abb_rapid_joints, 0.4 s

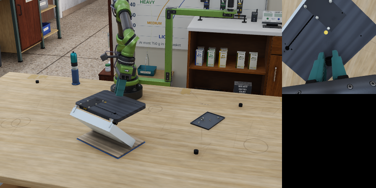R joints -7 19 17 92 -44 81 -110, 430 104 208, 14 -20 -97, -89 -46 -3, 17. Camera 1824 575 840, -88 -24 -40, -26 97 -1
MoveAbsJ [-7.0,19.3,16.6,91.5,-43.5,80.6,-110.2], vmax, fine, tool0;
g_MoveTo 17.5;

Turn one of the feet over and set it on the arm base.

MoveAbsJ [-19.7,13.7,13.4,106.1,-71.0,80.0,-87.8], vmax, fine, tool0;
g_MoveTo 0.4;
